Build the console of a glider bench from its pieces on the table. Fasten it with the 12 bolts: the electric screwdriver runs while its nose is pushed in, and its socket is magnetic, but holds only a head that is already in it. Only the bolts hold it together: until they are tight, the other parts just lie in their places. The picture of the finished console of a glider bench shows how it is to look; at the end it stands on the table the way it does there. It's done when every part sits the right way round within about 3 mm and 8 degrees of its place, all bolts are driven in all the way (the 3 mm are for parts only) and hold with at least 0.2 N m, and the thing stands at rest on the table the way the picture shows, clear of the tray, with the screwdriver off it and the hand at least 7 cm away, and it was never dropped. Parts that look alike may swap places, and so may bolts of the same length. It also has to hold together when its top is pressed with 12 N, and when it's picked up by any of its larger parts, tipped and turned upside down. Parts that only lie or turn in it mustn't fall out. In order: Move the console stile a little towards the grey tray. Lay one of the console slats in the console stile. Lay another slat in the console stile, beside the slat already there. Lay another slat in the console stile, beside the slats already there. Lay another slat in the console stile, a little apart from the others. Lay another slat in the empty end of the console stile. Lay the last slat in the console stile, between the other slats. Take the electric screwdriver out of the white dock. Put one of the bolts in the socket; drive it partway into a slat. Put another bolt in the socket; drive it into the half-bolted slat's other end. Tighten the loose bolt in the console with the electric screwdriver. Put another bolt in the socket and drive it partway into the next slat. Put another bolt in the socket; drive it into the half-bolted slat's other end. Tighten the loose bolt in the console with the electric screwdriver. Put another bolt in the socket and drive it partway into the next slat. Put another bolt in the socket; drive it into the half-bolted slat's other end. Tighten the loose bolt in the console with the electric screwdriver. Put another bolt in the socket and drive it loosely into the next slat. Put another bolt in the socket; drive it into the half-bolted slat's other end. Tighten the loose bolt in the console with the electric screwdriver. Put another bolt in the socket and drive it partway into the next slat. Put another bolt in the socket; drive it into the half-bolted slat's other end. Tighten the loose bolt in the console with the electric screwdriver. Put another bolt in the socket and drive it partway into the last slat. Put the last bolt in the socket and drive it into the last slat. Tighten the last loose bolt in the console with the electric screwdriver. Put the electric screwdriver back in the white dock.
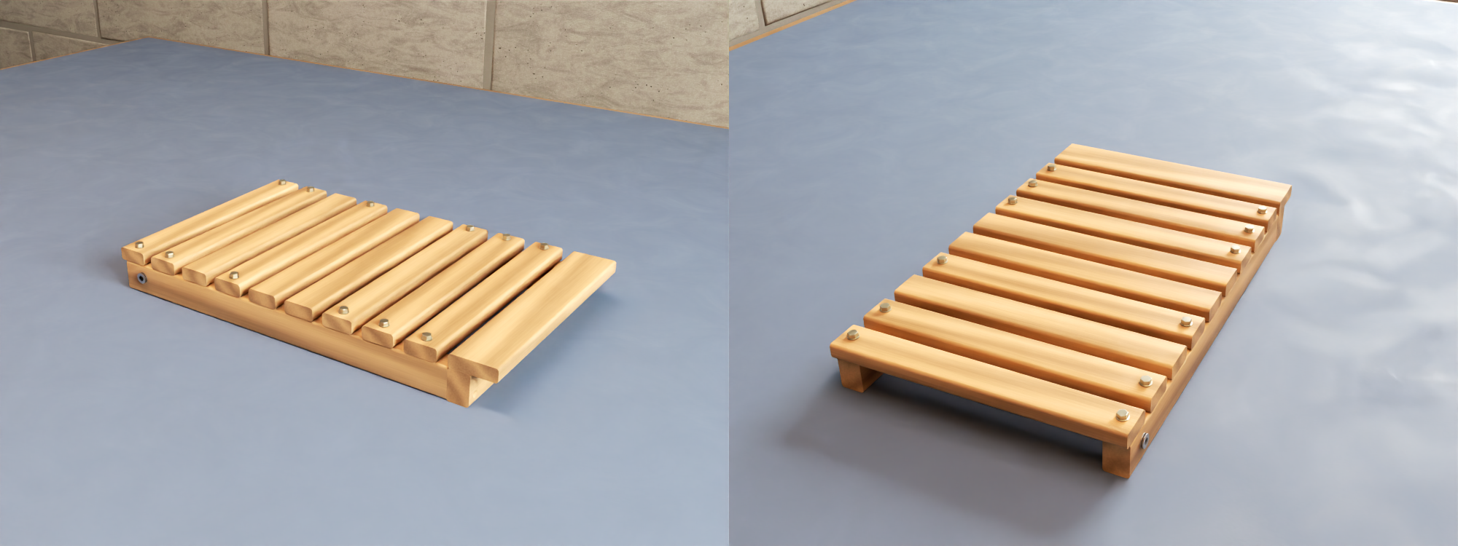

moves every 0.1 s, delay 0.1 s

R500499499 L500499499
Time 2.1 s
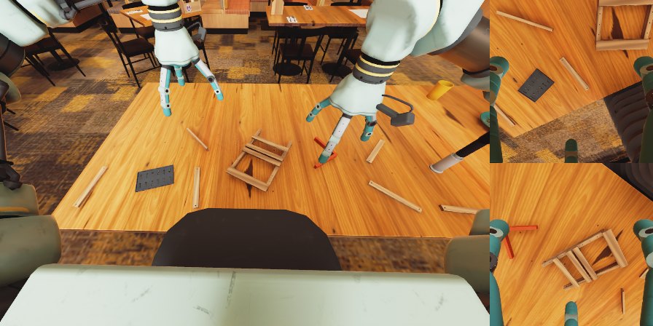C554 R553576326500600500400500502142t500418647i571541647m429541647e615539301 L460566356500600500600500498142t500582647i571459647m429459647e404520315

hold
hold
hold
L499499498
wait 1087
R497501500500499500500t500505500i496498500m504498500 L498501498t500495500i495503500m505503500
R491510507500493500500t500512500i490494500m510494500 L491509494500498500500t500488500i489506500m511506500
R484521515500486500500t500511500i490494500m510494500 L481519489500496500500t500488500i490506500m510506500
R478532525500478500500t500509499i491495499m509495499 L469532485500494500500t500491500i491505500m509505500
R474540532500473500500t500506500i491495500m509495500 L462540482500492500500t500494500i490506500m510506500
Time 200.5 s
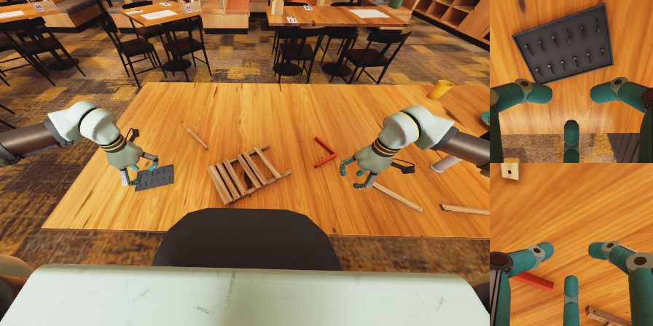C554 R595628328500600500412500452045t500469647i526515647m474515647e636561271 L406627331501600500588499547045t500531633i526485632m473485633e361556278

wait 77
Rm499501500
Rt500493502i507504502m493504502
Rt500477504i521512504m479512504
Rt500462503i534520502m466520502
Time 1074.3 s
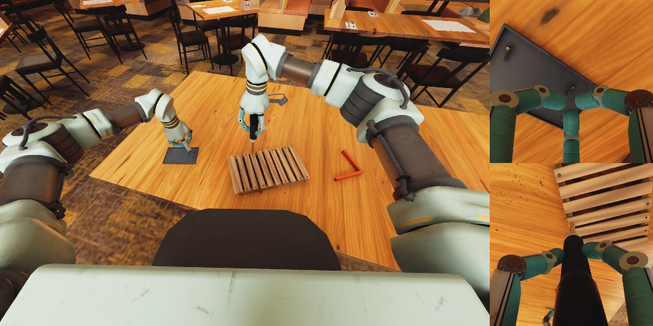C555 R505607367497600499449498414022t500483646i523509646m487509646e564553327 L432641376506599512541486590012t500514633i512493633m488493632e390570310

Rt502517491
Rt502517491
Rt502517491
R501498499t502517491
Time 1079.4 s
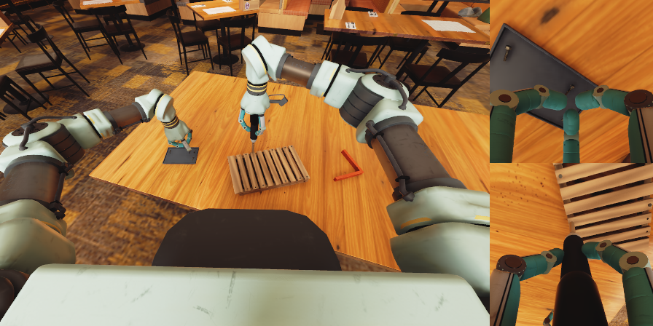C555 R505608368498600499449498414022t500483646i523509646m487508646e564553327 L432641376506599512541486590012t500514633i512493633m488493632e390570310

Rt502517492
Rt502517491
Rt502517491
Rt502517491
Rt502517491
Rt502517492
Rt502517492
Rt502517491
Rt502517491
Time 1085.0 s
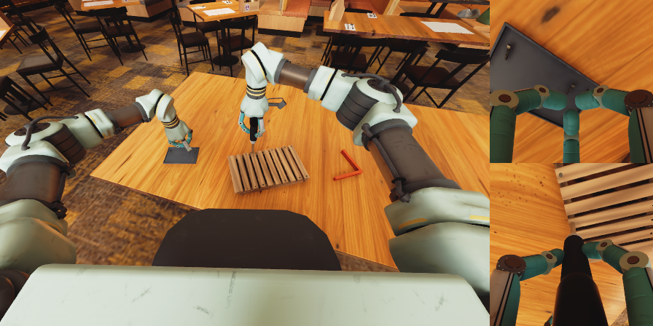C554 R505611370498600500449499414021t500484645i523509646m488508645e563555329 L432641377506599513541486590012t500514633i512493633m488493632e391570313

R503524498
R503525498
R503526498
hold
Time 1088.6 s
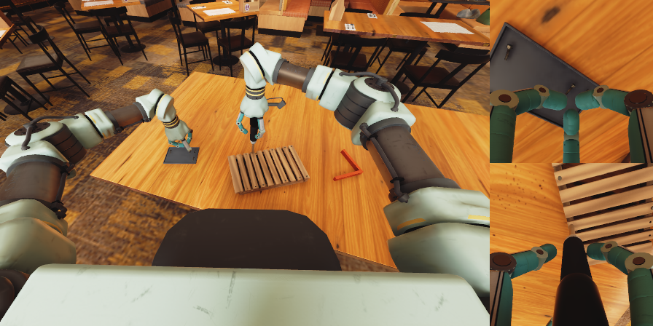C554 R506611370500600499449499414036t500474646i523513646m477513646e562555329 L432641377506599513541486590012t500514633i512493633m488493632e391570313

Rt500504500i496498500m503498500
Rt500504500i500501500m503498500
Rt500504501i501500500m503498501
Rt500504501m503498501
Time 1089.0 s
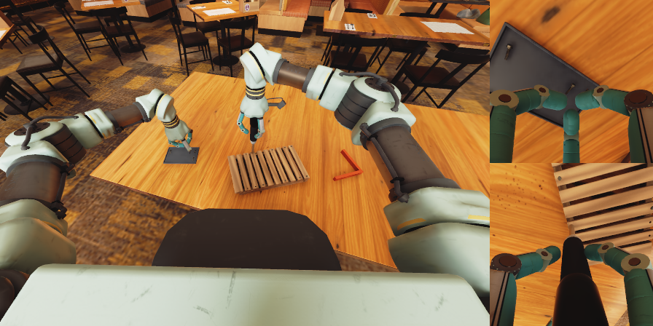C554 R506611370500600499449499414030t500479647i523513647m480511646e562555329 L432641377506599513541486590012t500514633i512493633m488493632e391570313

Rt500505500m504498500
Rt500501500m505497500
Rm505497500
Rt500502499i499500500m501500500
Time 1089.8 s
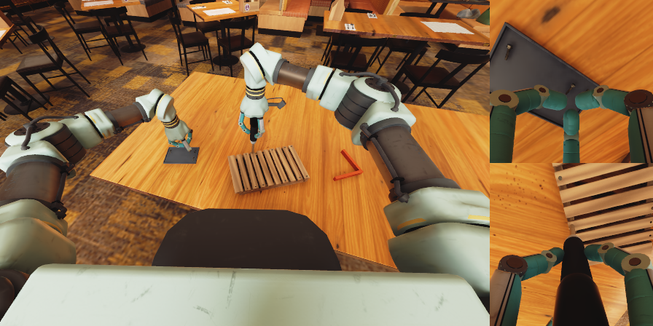C554 R506611370500600499449499414023t500483647i521512646m485508646e562555329 L432641377506599513541486590012t500514633i512493633m488493632e391570313

Ri474485485
hold
hold
hold
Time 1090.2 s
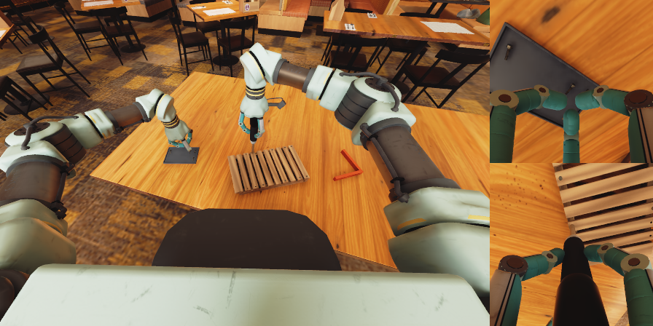C554 R506611370500600499449499414022t500483646i521512646m486508646e562555329 L432641377506599513541486590012t500514633i512493633m488493632e391570313

hold
hold
hold
hold
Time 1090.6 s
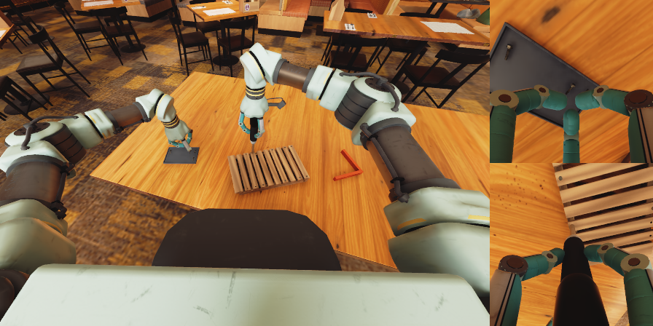C554 R506611370500600499449499414022t500483646i521512646m486508646e562555329 L432641377506599513541486590012t500514633i512493633m488493632e391570313

R504520497
R505510496500501500500
R506501495501501501500
R506498495502500502500
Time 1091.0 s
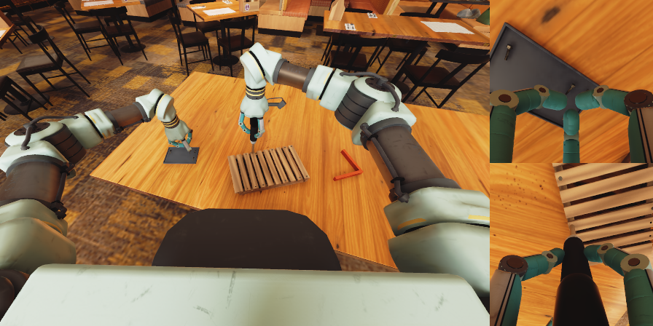C554 R506611369500600499449500414022t500483646i521512646m485508646e564555328 L432641377506599513541486590012t500514633i512493633m488493632e391570312

R508497494502500504500
R513497491505500509500t500521488
R520499488508500514500
R526502485510500518500
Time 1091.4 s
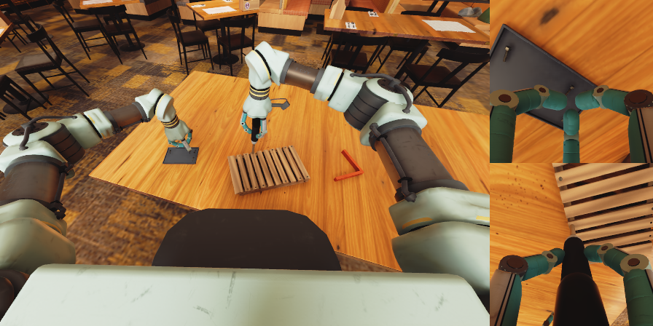C555 R509610366491599505449500414022t500483646i521512646m485508646e574557325 L432641376506599513541486590012t500514633i512493633m488493632e390570311

R529505484511500520500
R530507484511501520500
R528507484510501519500
R523504487508501515500
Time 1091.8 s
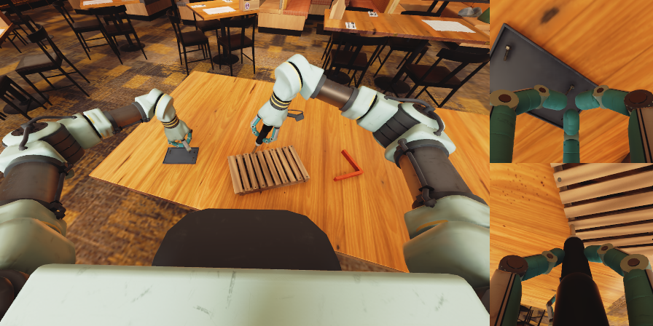C555 R516611363471594516449499414022t500484646i520513646m485508646e595570315 L432641376506599513541486590012t500514633i512493633m488493632e390570311

R517498490505500509500
R509488494501500502500i475484484
R500478498497500495500
R491471504493500488500m525487483
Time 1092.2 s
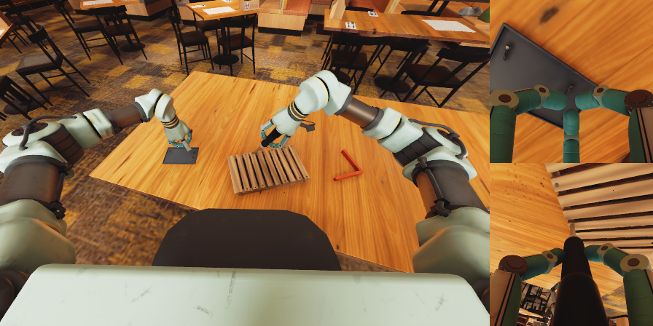C555 R521610360463591520449498414022t500483646i521512646m485507646e600572311 L431641376506599512541486590012t500514633i512493633m488493632e389570311

R482469509491500482500
R476471512489500480500
R471475513489500479500
R469482514488500479500
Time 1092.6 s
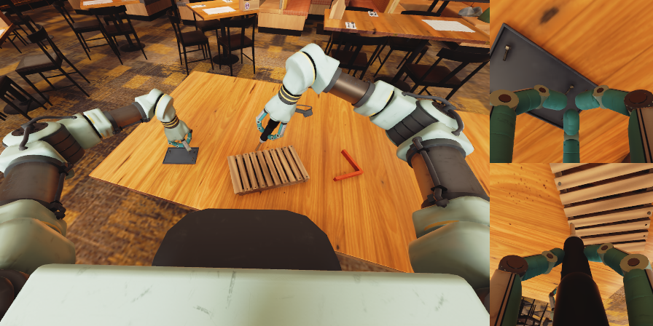C555 R516602363480597511449499414022t500483646i521512646m485507646e584556322 L431641376506599512541486590012t500514633i512493633m488493632e390570310

R472488513490500481500
R482493509
R492496503498500494500
R500497500
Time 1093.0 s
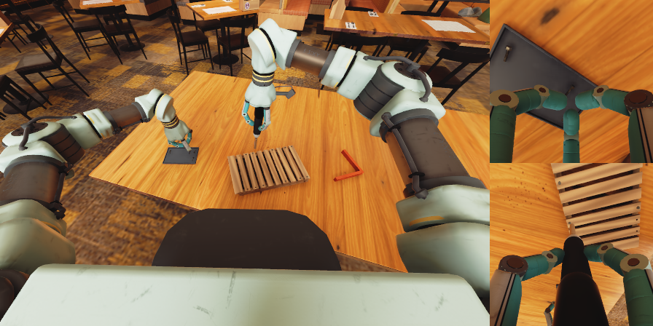C555 R508599367499600500449499414022t500483646i521512646m485507646e567546326 L432641376506599512541486590012t500514633i512493633m488493632e391570310

hold
hold
hold
hold
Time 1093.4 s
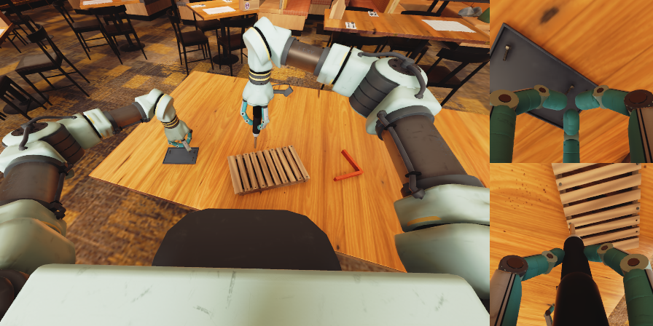C555 R508599367500600500449500414022t500483646i521512646m485507646e566546326 L432641376506599513541486590012t500514633i512493633m488493632e390570310

hold
Rm525488483
hold
hold
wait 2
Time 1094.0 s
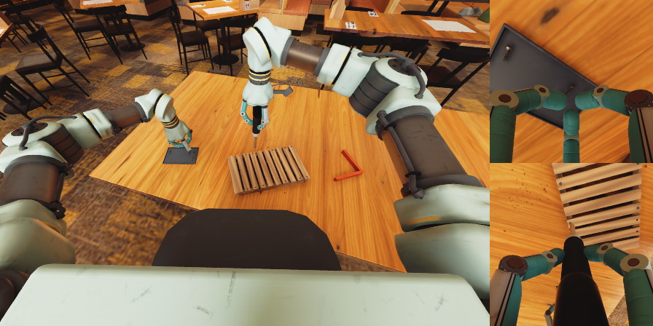C555 R508599367500600500449500414022t500483646i521512646m485507646e566546326 L432641376506599512541486590012t500514633i512493633m488493632e390570310

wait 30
R502494489
R504490478
R508489461
R511491447
R512495437499501500500
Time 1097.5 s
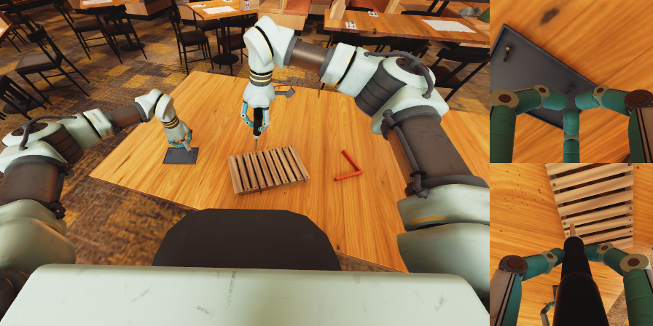C555 R509596357500600501449500414022t500483646i521512646m485507646e573545325 L432641376506599512541486590012t500514633i512493633m488493632e390570310

R511496434
R509497435
R508497438i474484483
R506504452e511515497
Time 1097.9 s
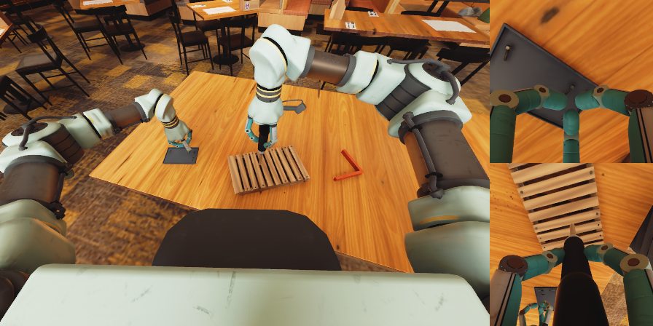C555 R512596338500600500448500415022t500484646i521512646m485507646e581547323 L431641376506599513541486590012t500514633i512493633m488493632e390570311

R505512470
R503517486
R503515495m525489483
R502509497
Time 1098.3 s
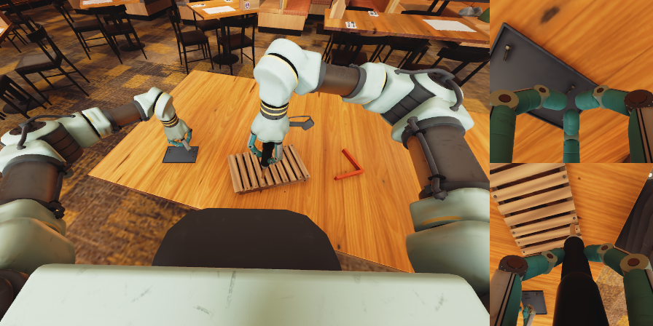C555 R513598329500600500448500415022t500484646i521512646m485507646e583551323 L432639376506599513541486590012t500514633i512493633m488493632e390569311

R502504498
hold
hold
hold
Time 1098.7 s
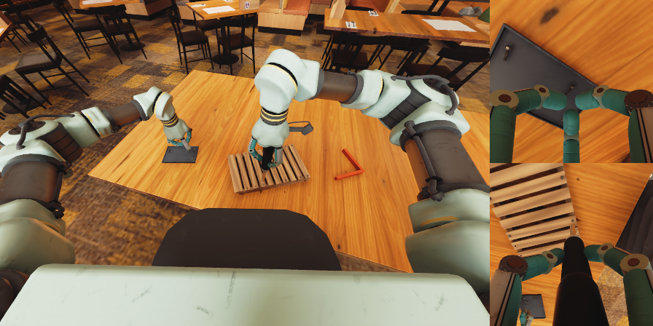C555 R514601328500600499448499415022t500484646i521512646m486508646e583552322 L431639376506599512541486590012t500514633i512493633m488493632e390569311

hold
hold
hold
Rm525488484
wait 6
Ri473485483
hold
hold
hold
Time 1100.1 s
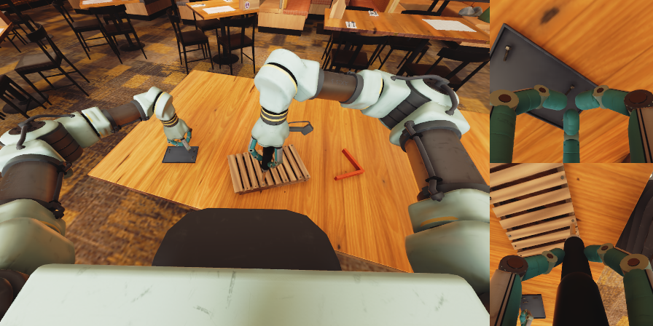C555 R514600328500600499448499415022t500484646i521513646m485508646e583552322 L432639376506599512541486590012t500514633i512493633m488493632e390569311

Ri474484483
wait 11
R502501498
R503505496m525489484
R504508496t501521489
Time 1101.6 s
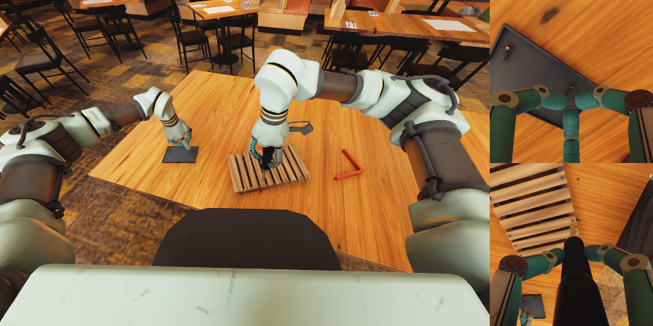C555 R514601328500600499448499415022t500484646i521512646m486508646e583553322 L432639376506599512541486590012t500514633i512493633m488493632e390569311

R504509496
R503508497
R502507498
R501504499
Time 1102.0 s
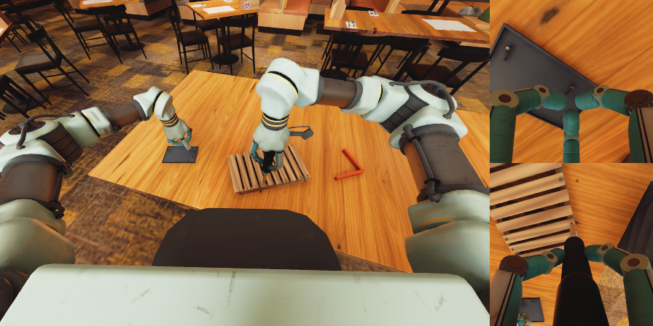C555 R515604327500600499448499414022t500484646i521513646m486508646e584555322 L431639376506599512541486590012t500514633i512493633m488493632e390569311

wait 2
R501498499
hold
Ri473484483
hold
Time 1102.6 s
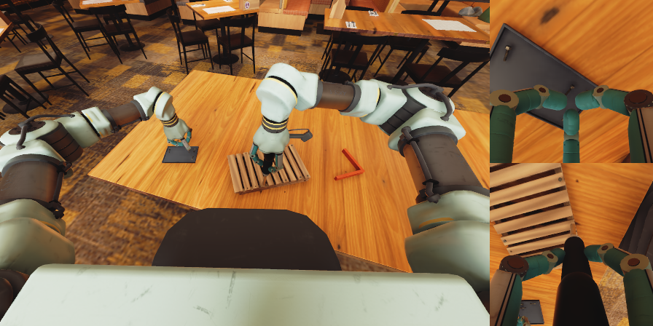C555 R515606328500600499448499415022t500484646i521513646m486508646e584556322 L432639376506599512541486590012t500514633i512493633m488493632e390569311

Rt501520489
hold
Rt501520489
Rt501520489
Rt501520489
Rt501520489
Rt501520489
Rt501520489
R500498499t501520489
R500499500t501520489
R500500500t501520489
R501500500t501520489
R501500499t501520489
R501500499t501520489
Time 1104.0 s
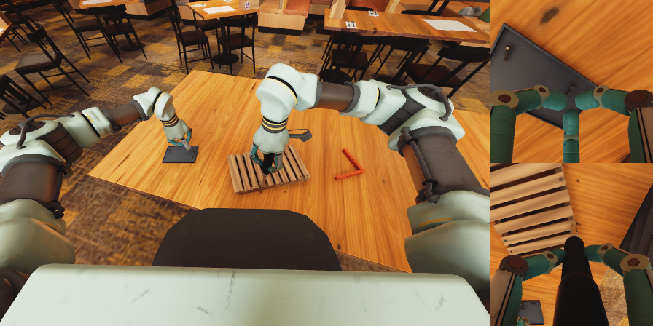C555 R515606328500600499448499415022t500484646i521513646m486508646e584556322 L432639376506599512541486590012t500514633i512493633m488493632e390569311

R501501499t501520489
R501502499t501520489
R501502499t501520489
R501504498t501520489
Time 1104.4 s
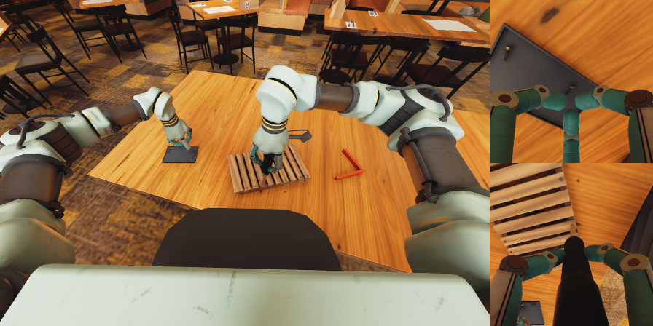C555 R515607328500600499448499415022t500484646i521513646m486508646e584557322 L432639376506599513541486590012t500514633i512493633m488493632e390569311

Rt501520489
R501504499t501520489
Rt501520489
Rt501520489
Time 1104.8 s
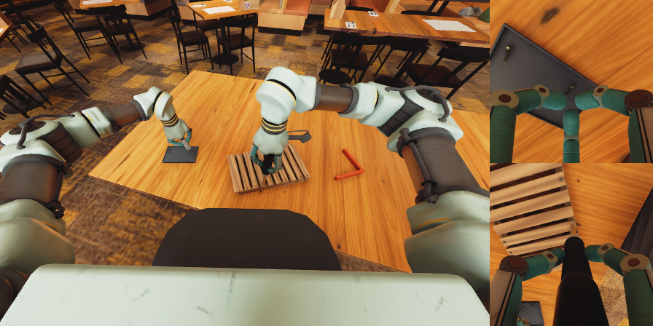C554 R515608328500600500448500415022t500484646i521513646m486508646e584557322 L432639376506599513541486590012t500514633i512493633m488493632e390569311

Rt501520489
Rt501520489
Rt501520489
Rt501520489
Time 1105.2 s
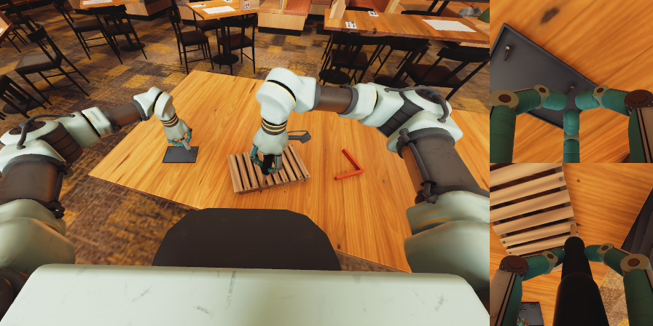C554 R515608328500600499448499415022t500484646i521513646m486508646e584557322 L432639376506599512541486590012t500514633i512493633m488493632e390569311

Rt501520489
Rt501520489
Rt501520489
Rt501520489
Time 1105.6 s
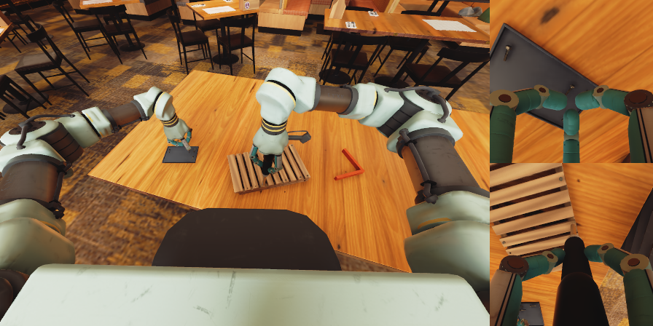C554 R515608328500600499448499415022t500484646i521513646m486508646e584557322 L432639376506599513541486590012t500514633i512493633m488493632e390569311

Rt501520489
R501501498t501520489
R501504498t501520489
R501507498t501520489
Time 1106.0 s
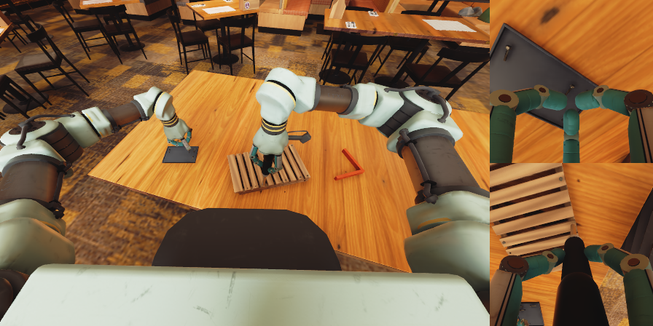C554 R515608328500600499448499415022t500484646i521513646m486508646e584557322 L432639376506599513541486590012t500514633i512493633m488493632e390569311

R502511498t501520489
R501513499t501520489
R501517498t501520489
R501520498t500521488i474485484m525486482
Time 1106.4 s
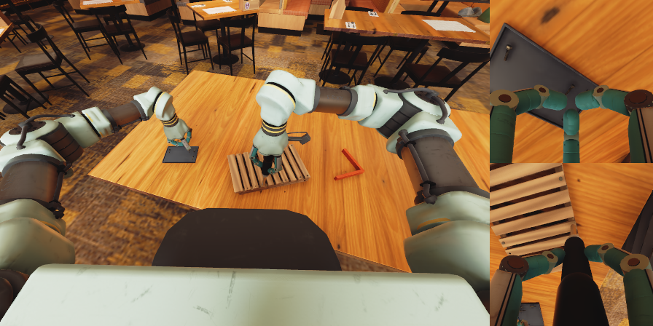C554 R515609329500600500448500415022t500484646i521513646m486508646e584558323 L432639377506599513541486590012t500514633i512493633m488493632e390569312

R502521498m524486483
hold
hold
hold
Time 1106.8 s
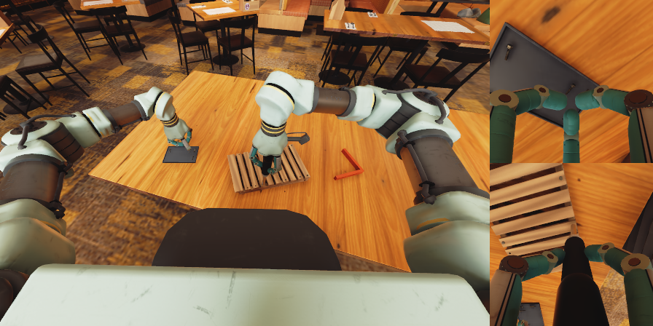C554 R515609329500600500448500415022t500484646i521513646m486508646e584558323 L432639377506599513541486590012t500514633i512493633m488493632e390569312

hold
hold
hold
R502520498
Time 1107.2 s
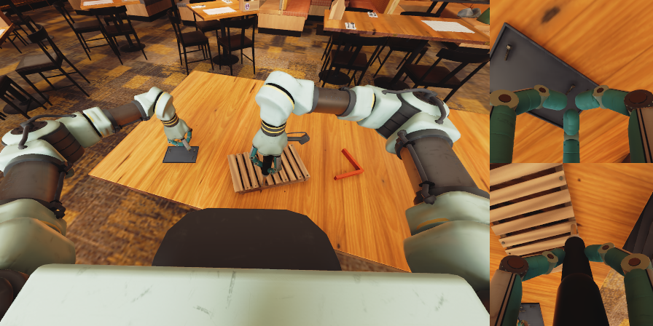C554 R515609329500600500448500414022t500484646i522512646m487509646e584558323 L432639377506599513541486590012t500514633i512493633m488493632e390569312

R503520498
hold
hold
hold
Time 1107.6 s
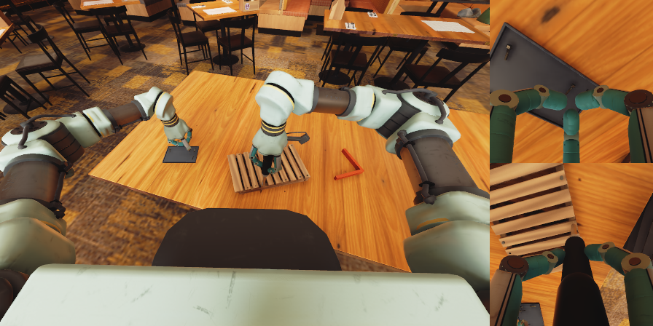C554 R515609330500600500448500415022t500484646i522512646m487508646e584558323 L432639377506599513541486590012t500514633i512493633m488493632e390569312

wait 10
R503519498
R502511497
R502502497
R503499497500500501500
R505497497500500503500
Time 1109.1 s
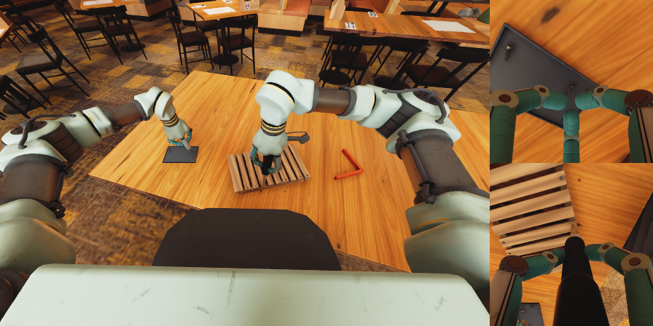C554 R515609329500600499448499414022t500484646i522512646m486508646e585558322 L432639377506599512541486590012t500514633i512493633m488493632e390569311

R512497497500500509500
R520500497500500515500
R527502497500500520500
R531504497500500523500
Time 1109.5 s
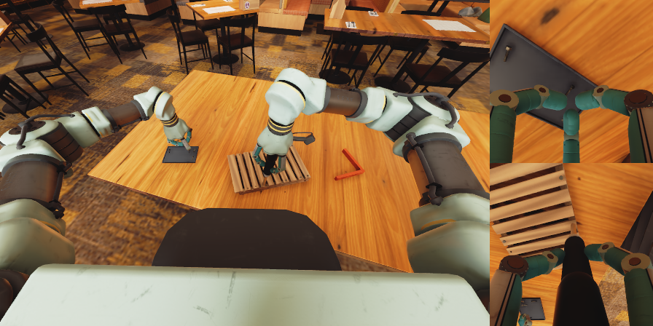C554 R519608328489599500449494414022t500484646i522512646m486508646e596563316 L432639376506599513541486590012t500514633i512493633m488493632e390569311

R531505497500500524500
R530507498500500524500
R525506499500500519500
R520502499500500514500
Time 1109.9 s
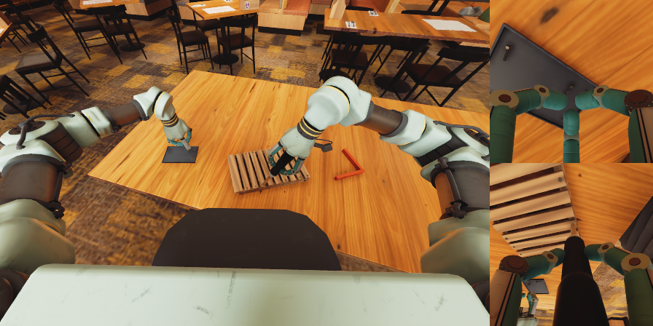C555 R527610328463593500452481414022t500484646i522512646m486508646e613573301 L431639376506599513541486590012t500514633i512493633m488493632e389569311

R512492499500500505500
R504482498500500497500m524487483
R492473499500500488500
R481471499499500482500i474484484
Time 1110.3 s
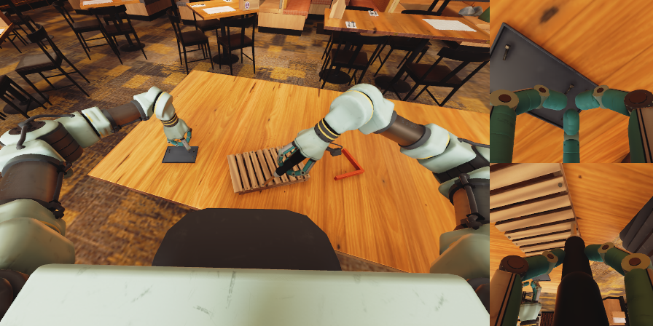C554 R531607328458591500453478414022t500484646i522512646m486508646e615571300 L431639376506599512541486590012t500514633i512493633m488493632e389569311

R472472499499500478500
R467476499499500476500
R463480500500500475500
R464485500500500477500
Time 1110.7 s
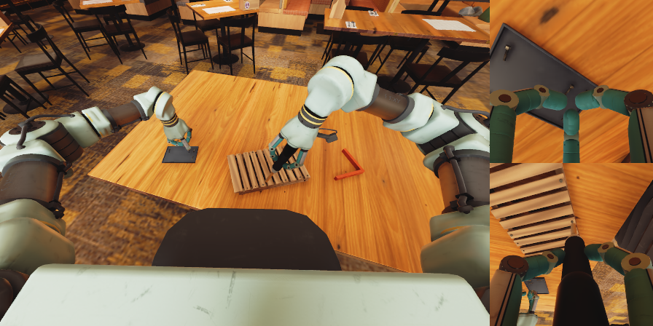C555 R523600328481598499449489414022t500484646i522512646m486508646e597557316 L431639376506599512541486590012t500514633i512493633m488493632e390569311

R474490500501500483500
Rm524487483
R497497499
hold
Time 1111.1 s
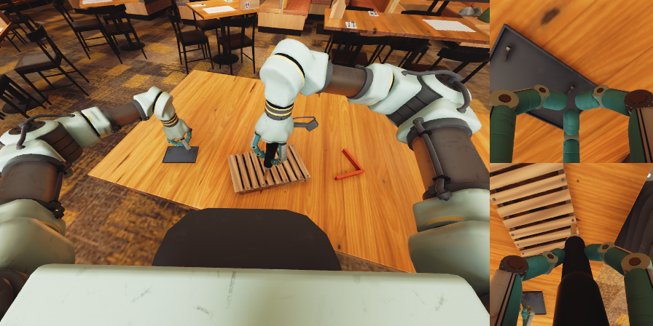C555 R515597328500600500448500414022t500484646i522512646m486508646e584549322 L432639376506599512541486590012t500514633i512493633m488493632e390569311

hold
hold
hold
hold
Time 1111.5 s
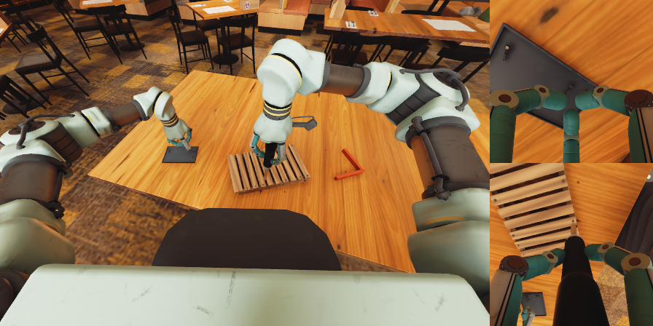C555 R515597328500600500448500414022t500484646i522512646m486508646e584549322 L431639376506599512541486590012t500514633i512493633m488493632e390569311

hold
hold
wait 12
Rm525488483
hold
